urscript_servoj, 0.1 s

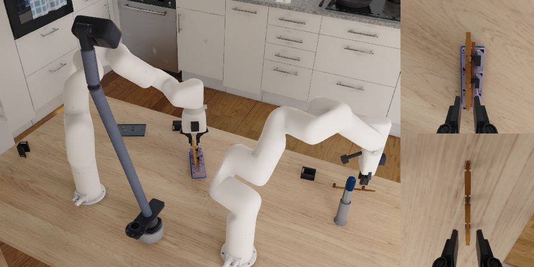R joints -16 41 -20 88 15 54 -149, 589 -650 71, -1 0 -100, 95 32 -1, 26. L joints 44 7 -6 125 1 48 70, 425 39 134, -1 1 -100, 53 -85 -1, 18. Camera -847 -647 1240, 71 37 -60, 46 -89 0
servoj([-0.2762, 0.7085, -0.3439, 1.5359, 0.2701, 0.9505, -2.5996]) # right
rq_move(180) # right
servoj([0.7762, 0.1164, -0.1028, 2.1865, 0.0116, 0.8464, 1.2287]) # left
rq_move(203) # left

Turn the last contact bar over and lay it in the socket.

servoj([-0.2966, 0.7359, -0.3378, 1.4889, 0.2726, 0.9670, -2.6082]) # right
